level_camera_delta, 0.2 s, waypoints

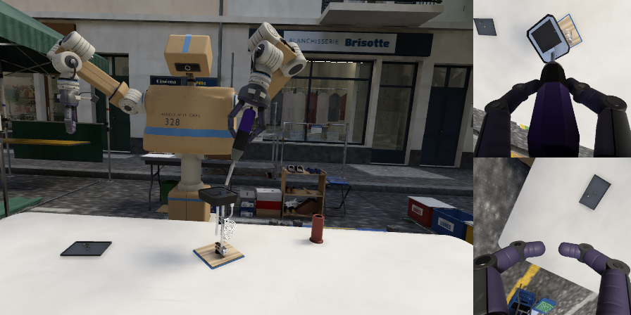R -568 60 827, 0 100 0, 46 0 -89, 14, tips 0 -16 130, 0 15 130. L 16 35 689, -27 96 -8, 95 28 12, 27, tips 0 23 146, 0 -20 146. Base. Camera 409, 1 14 99, 100 -4 0

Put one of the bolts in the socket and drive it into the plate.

R500500501500500500501i500499500 L505512489498499499486t500474489i500537480 B500499500
